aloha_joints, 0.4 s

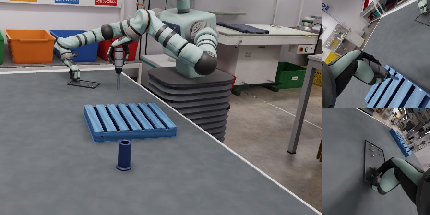R joints 63 51 -53 63 139 -95 -63, 552 -244 3, 0 0 -100, -28 96 0, 0, tips 15 31 90, 15 49 92, 5 37 62. L joints 51 68 -14 120 103 -102 58, 502 246 228, 0 0 -100, -91 42 0, 25, tips 12 -18 104, 20 -55 105, 5 -57 105. Torso joints 185. Base. Camera 1025 1567 567, -46 -82 -35, -88 46 9
[0.887, 1.195, -0.253, 2.097, 1.806, -1.775, 1.009, 0.32, 0.012, -0.018, 0.104, 0.020, -0.055, 0.105, 0.005, -0.057, 0.105, 1.104, 0.892, -0.932, 1.092, 2.421, -1.651, -1.108, 0.00, 0.015, 0.031, 0.090, 0.015, 0.049, 0.092, 0.005, 0.037, 0.062, 0.185, 0.000, 0.000, 0.000]

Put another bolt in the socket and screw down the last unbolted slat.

[0.889, 1.196, -0.254, 2.097, 1.808, -1.776, 1.011, 0.14, 0.015, -0.043, 0.096, 0.017, -0.042, 0.100, 0.005, -0.045, 0.100, 1.097, 0.887, -0.933, 1.104, 2.409, -1.637, -1.103, 0.00, 0.015, 0.030, 0.090, 0.015, 0.048, 0.091, 0.005, 0.037, 0.062, 0.185, 0.000, 0.000, 0.000]
